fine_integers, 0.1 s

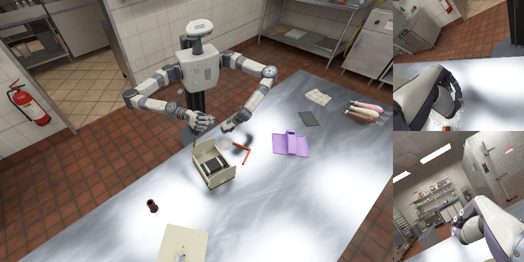R 678 -157 433, 38 90 -20, 88 -29 38, 0, tips 17 31 123, 22 43 123, 5 41 122, -10 39 74, -21 37 73. L 470 37 29, 3 0 -100, 49 87 1, 0, tips 17 -39 106, 19 -51 107, 6 -43 71, -10 -41 63, -21 -40 57. Base. Camera 1259 -408 1075, -64 18 -75, 34 94 -7
67846,-15736,43251,-15000,-15029,-16071,0,1735,3100,12283,2219,4333,12323,542,4142,12218,-972,3867,7443,-2142,3730,7290,46985,3742,2905,7953,30122,81,0,1748,-3912,10591,1922,-5119,10746,630,-4330,7059,-980,-4053,6260,-2143,-3969,5662,0,0,0

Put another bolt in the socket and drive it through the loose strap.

67762,-15673,43324,-15041,-15095,-16023,0,1818,3465,12228,2084,3977,12158,542,4146,12217,-985,4071,6584,-2028,3938,5951,46220,3732,1240,8377,30268,-74,0,1750,-3945,10553,1899,-5100,10758,617,-4337,7115,-984,-4062,6238,-2120,-3968,5661,-1,1,0
